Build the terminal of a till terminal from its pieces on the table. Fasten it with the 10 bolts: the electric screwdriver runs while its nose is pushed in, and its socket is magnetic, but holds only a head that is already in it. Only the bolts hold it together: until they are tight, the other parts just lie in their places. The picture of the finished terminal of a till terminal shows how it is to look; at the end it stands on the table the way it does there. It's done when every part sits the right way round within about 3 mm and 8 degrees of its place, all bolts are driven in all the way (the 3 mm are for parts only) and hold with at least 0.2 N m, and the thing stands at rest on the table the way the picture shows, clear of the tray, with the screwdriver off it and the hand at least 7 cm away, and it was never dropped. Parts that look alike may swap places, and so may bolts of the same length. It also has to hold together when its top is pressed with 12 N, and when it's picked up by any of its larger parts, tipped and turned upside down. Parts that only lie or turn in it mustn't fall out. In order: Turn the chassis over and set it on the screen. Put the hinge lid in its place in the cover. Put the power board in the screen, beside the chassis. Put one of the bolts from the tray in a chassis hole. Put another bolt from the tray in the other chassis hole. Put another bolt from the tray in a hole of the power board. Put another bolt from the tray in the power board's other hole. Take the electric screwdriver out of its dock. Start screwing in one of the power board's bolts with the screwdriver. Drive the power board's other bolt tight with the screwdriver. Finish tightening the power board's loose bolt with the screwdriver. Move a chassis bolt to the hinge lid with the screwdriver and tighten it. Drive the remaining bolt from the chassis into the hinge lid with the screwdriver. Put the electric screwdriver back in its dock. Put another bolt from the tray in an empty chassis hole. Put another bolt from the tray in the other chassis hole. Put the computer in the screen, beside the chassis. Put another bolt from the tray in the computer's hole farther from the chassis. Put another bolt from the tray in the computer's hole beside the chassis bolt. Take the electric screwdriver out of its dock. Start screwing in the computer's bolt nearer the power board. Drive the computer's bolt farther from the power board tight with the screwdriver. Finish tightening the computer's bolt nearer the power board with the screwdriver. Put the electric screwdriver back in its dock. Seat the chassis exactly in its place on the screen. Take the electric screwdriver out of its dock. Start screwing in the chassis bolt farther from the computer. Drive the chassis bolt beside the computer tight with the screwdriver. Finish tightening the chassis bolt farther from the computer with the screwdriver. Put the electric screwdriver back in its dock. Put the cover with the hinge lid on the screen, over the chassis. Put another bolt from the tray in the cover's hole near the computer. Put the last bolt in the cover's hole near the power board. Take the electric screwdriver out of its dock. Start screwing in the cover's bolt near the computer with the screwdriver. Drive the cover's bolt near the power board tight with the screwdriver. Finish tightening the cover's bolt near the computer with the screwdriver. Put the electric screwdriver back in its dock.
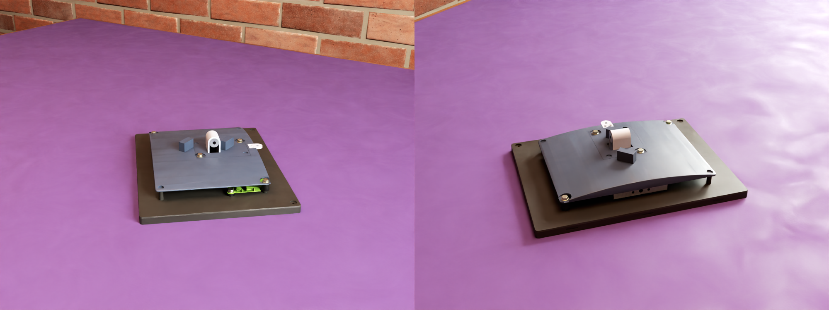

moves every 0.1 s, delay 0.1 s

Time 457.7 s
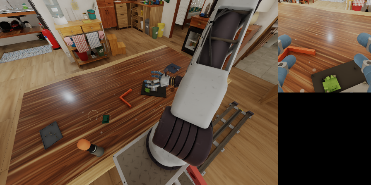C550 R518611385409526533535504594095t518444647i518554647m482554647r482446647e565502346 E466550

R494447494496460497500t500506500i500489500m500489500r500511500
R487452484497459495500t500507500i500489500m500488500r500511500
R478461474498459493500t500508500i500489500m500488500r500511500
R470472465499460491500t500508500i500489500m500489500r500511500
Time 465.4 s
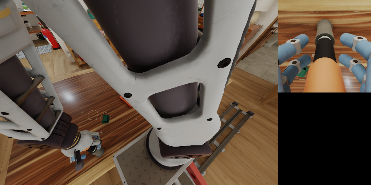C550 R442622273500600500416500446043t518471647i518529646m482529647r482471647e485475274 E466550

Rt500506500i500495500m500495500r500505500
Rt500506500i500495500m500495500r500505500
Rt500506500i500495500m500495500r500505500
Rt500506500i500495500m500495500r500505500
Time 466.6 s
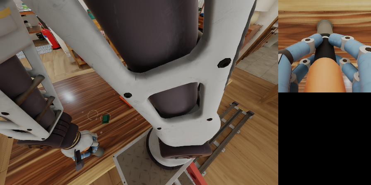C550 R442622273500600500416500446006t519491647i518513647m482513647r482488647e485475274 E466550

Rt500505499i500500499m500494500r500503500
Rm500493500r500500499
Rm500492499r500500499
Rt500507497i500493498m500492496r500508497
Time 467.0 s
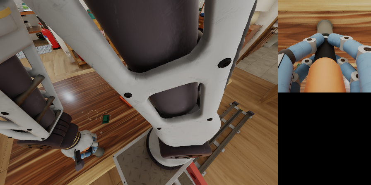C550 R442622273500600500416500446005t519492648i518513646m482511649r482488647e485475274 E466550

Rt499511494i500486495m500486492r500515494
Rt499516492i500480492m500480489r500521491
hold
hold
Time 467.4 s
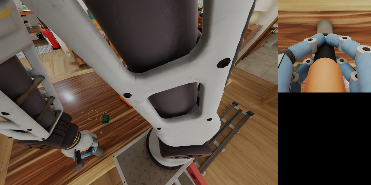C550 R442622273500600500416500446000t519494647i518509646m482509647r482492646e485475274 E466550

R500495500
R500488499
R500476500
R500466502
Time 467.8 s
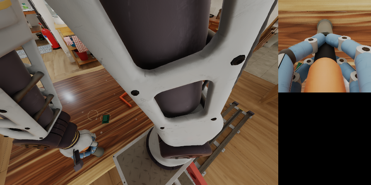C550 R442617272500600500416500446000t519495647i518509646m482509647r482493646e490473274 E466550

R501459502
R501458499
R500460499
R500463500
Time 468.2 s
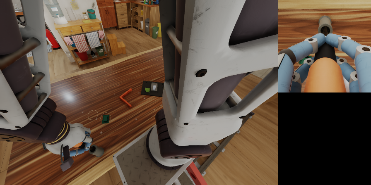C550 R443600273499600500416500446000t519495647i518509646m482509647r482493646e507468274 E466550

R499470501
R499478500
R499488500
hold
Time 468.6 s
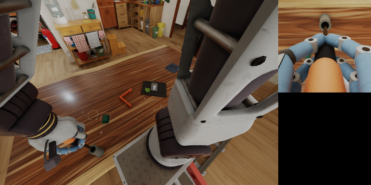C550 R442591273499600500416500446000t519495647i518509646m482509647r482493646e514467274 E466550

hold
hold
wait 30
R502499503
R506500508500501500500
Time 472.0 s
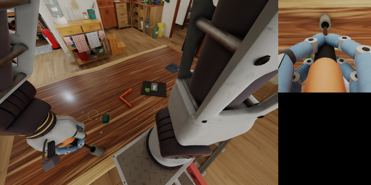C550 R443591273500600500416500446000t519495647i518509646m482509647r482493646e515467274 E466550

R512502518500504499500
R517505528499506498500
R521507537499510497500
R525507542499513496500
